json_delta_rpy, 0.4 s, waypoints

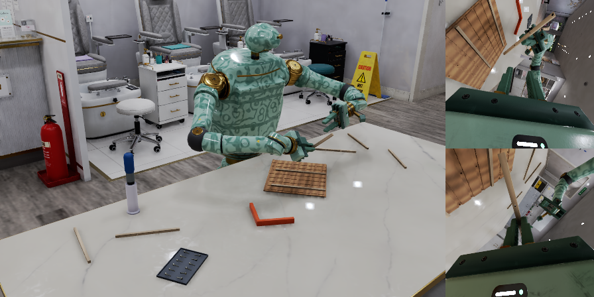R 526 -64 163, -2 95 -31, -72 20 66, 8. L 474 86 207, 1 -95 -31, -2 -31 95, 30. Base. Camera 1597 -1322 816, -74 56 -38, 61 79 0

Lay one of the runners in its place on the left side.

{"right": {"position": {"x": -3.6, "y": -8.6, "z": -21.5}, "rotation": {"roll": -17.4, "pitch": -28.7, "yaw": 19.9}, "grip": 0.00}, "left": {"position": {"x": -2.8, "y": 83.9, "z": 22.0}, "rotation": {"roll": 23.7, "pitch": -1.1, "yaw": -1.3}}}
